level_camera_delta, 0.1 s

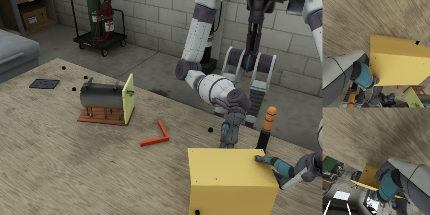R 227 691 747, -38 -38 -85, 1 91 -41, 40, tips 21 28 153, 30 88 155, 6 88 154. L 322 675 637, -63 16 76, -17 -98 7, 0, tips 19 -51 152, 25 -65 153, 5 -68 154. Base. Camera 856, 0 58 81, 100 0 0

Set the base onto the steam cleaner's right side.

R500498494t500500500i500500500m500499500 L500499500500500500500t506472487i503518492m501514493 B500500500
